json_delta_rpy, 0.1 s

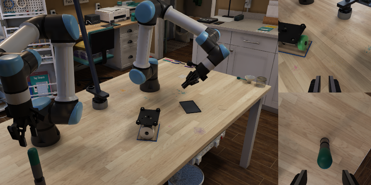R 408 -626 296, 0 0 -100, 47 -88 0, 56. L 460 285 201, -48 -54 -69, -74 67 -1, 13. Camera 1244 -912 855, -62 64 -45, 72 69 -2

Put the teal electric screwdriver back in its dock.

{"done": true}
